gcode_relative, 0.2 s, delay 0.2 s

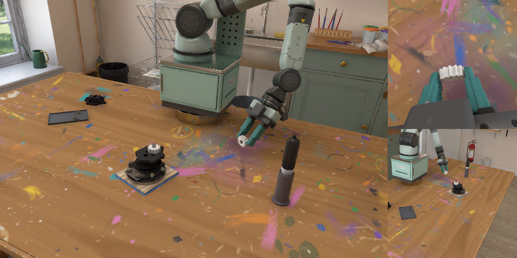R 210 264 65, 51 -35 -79, -47 -88 9, 35. Camera 1057 463 545, -80 -37 -47, -43 90 3

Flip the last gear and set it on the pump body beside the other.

G91 G1 X19.6 Y-18.8 Z11.7 A0.1 B7.9 C1.9 S25.5
